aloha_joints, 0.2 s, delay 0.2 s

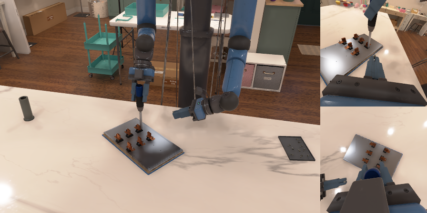R joints -15 -20 122 -7 -72 15, 415 -154 176, 51 2 -86, 0 -100 -2, 36. L joints -4 -4 76 68 -80 75, 379 -5 100, 0 -91 -41, -100 0 0, 2. Torso joints 785. Camera 1369 166 747, -83 -20 -52, -24 97 0
[-0.062, -0.076, 1.335, 1.179, -1.393, 1.313, 0.02, -0.256, -0.351, 2.137, -0.119, -1.258, 0.266, 0.38, 0.785]

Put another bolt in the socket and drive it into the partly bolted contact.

[-0.062, -0.075, 1.334, 1.179, -1.393, 1.314, 0.04, -0.255, -0.348, 2.127, -0.119, -1.259, 0.265, 0.00, 0.785]
